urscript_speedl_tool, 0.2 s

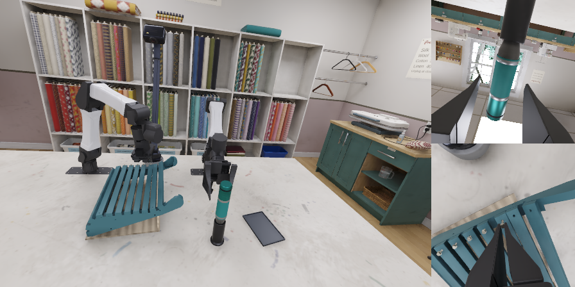R -256 433 794, 10 98 16, 100 -10 -1, 6. L 57 411 541, 9 16 -98, 100 1 10, 62. Camera 556, 4 37 93, 99 -11 0

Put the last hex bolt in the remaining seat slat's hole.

speedl(in_tool([-0.002, 0.000, 0.012, 0.04, 0.01, 0.01]), a=5) # right
rq_move(255) # right
speedl(in_tool([0.000, 0.000, 0.000, 0.00, 0.00, 0.00]), a=5) # left
rq_move(44) # left
